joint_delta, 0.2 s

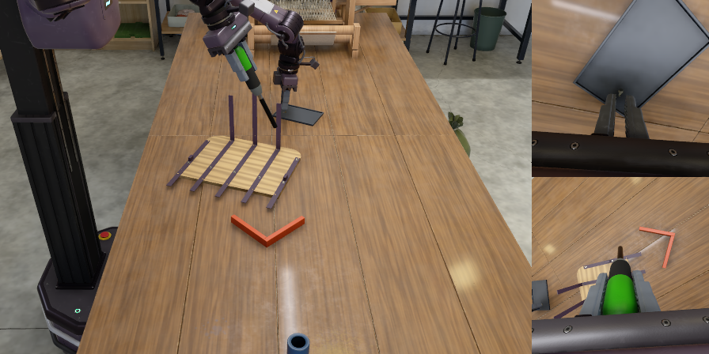R joints 133 64 -119 122 -75 0 -4, 494 -271 1142, 42 0 -91, -46 -86 -21, 30. L joints 73 9 -124 25 -60 26 -55, 599 241 796, -8 -1 -100, 14 -99 0, 11. Torso joints 805. Base. Camera 535 -1433 1655, 0 82 -57, 100 0 0

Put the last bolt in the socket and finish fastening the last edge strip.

R501501500500499500499470 L518543546578484444506500 B500500500
